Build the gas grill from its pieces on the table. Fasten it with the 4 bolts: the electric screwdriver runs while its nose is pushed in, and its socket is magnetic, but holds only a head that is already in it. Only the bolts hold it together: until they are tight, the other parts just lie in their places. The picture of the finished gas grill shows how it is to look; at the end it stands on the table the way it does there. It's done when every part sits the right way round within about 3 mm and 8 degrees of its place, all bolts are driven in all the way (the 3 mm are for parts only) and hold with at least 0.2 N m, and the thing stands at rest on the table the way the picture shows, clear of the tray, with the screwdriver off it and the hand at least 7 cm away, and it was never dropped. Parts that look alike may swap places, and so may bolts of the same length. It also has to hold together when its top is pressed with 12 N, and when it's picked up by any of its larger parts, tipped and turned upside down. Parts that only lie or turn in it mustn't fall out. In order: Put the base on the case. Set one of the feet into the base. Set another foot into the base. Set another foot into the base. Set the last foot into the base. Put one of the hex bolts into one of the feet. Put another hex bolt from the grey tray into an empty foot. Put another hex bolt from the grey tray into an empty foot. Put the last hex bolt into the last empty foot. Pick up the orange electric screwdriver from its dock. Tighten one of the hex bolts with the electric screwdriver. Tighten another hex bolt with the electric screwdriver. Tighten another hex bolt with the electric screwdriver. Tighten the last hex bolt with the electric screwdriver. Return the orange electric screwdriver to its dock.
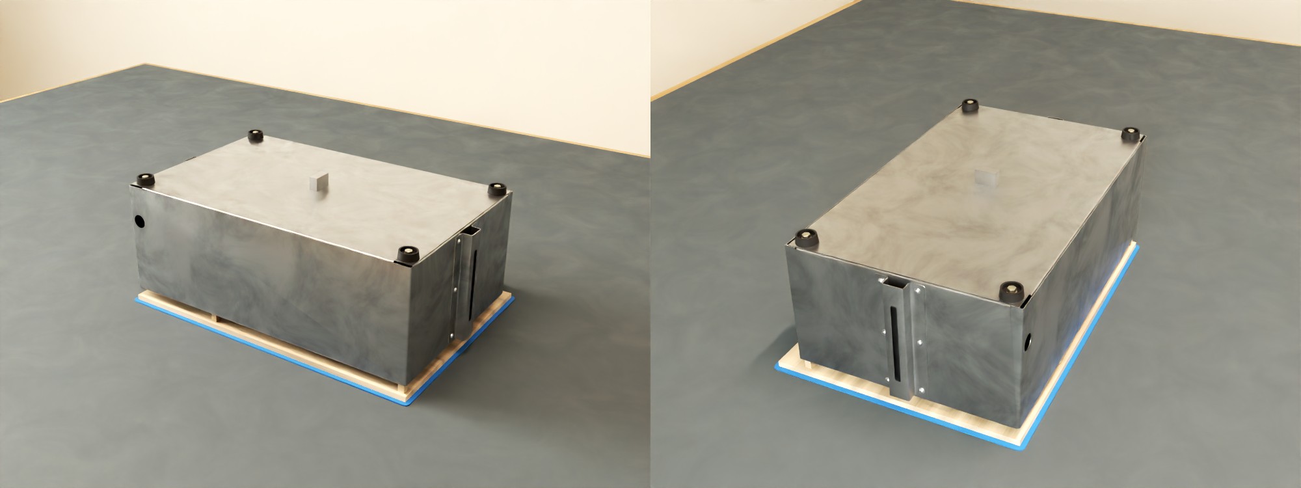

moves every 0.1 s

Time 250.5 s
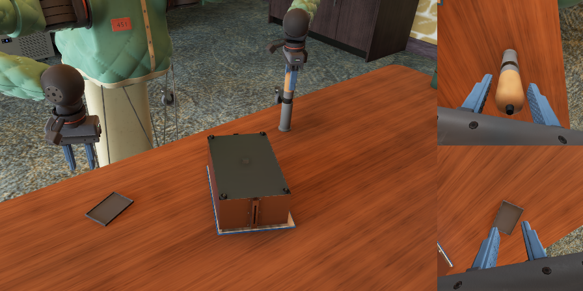C534 R417645439501600502401501486034e295571464 L560651569498600499492500600054e591583689

L499506501
L499502501
hold
hold
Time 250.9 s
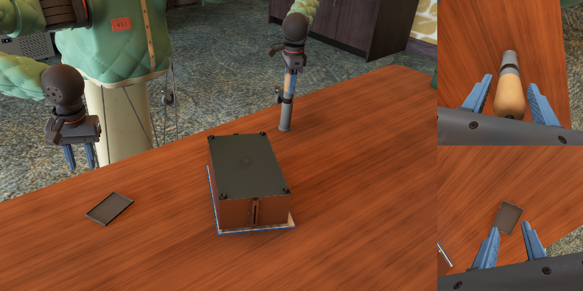C534 R417645439501600502401501485034e295571464 L559654569498600499492501600054e591584689

L499498500500500500460
L499498500500500500460
L499498501500500500460
L500499501500500500490
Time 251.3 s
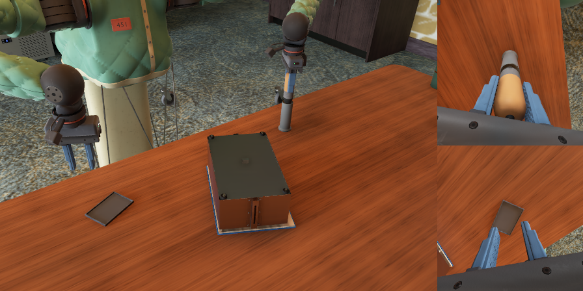C534 R417645439501600502401501486034e295571464 L559654569498600499492501600035e591584689

L500499501500500500490
L500499501500500500490
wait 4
L499499501500500499500
hold
hold
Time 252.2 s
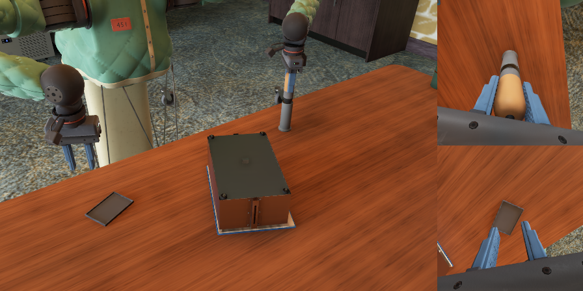C534 R417645439501600502401501486034e295571464 L559654569499600499492501600035e591584689

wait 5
L500498501
L500496501
L500491501
L499482501
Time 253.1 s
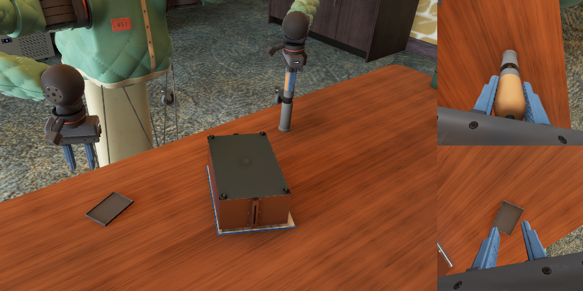C534 R417645439501600502401501485034e295571464 L560652569499600499492500600035e591584689

L499473501
L500465500
L500461500
L500456500
